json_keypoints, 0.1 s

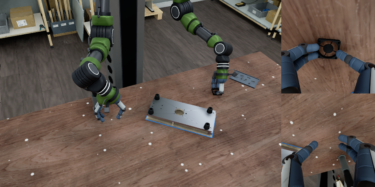R 498 -462 912, 0 0 -100, -50 -87 0, 48, tips 0 -33 146, 12 32 146, -12 32 146. L 550 169 770, 0 0 -100, 81 -58 0, 36, tips 0 25 132, 12 -27 133, -12 -29 136. Base. Camera 1125 -775 1683, -59 44 -68, 58 81 2
{"right": {"points": [498.1, -462.4, 1032.3, 514.8, -432.9, 912.3, 480.9, -492.0, 912.4], "thumb": [0.0, -33.1, 145.6], "index": [11.5, 32.0, 146.2], "middle": [-11.5, 32.3, 146.4]}, "left": {"points": [549.8, 168.3, 889.9, 572.8, 152.4, 769.9, 527.1, 185.1, 769.9], "thumb": [0.0, 25.3, 132.2], "index": [11.5, -26.9, 132.6], "middle": [-11.5, -29.0, 136.3]}, "base": [0.0, 0.0, 0.000]}

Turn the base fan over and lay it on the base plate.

{"right": {"points": [498.1, -462.5, 1032.2, 514.8, -433.0, 912.2, 481.1, -491.8, 912.2], "thumb": [0.0, -33.2, 145.5], "index": [11.5, 31.5, 146.2], "middle": [-11.5, 32.0, 146.4]}, "left": {"points": [549.2, 168.8, 884.8, 579.9, 147.4, 764.7, 518.5, 191.2, 764.9], "thumb": [0.0, 37.6, 133.4], "index": [11.5, -34.8, 134.3], "middle": [-11.5, -36.1, 134.2]}}
